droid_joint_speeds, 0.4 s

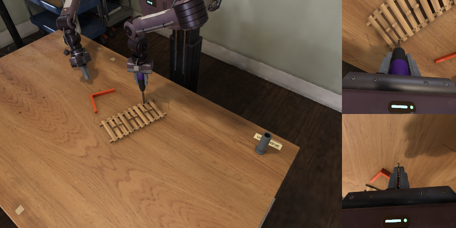R joints 47 74 -79 102 -45 3 5, 416 -281 61, 15 41 -90, -94 -22 -25, 2. L joints 106 22 -121 121 -61 0 36, 350 67 164, 0 0 -100, 51 -86 0, 31. Torso joints 778. Base. Camera 994 727 964, -53 -40 -75, -61 79 1

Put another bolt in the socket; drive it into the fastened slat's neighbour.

[0.15, -0.21, -0.25, 0.05, 0.25, 0.02, -1.13, 1.00, 0.00, 0.00, 0.00, 0.00, 0.00, 0.00, 0.00, 1.00, -0.002, 0.000, 0.000, 0.000]
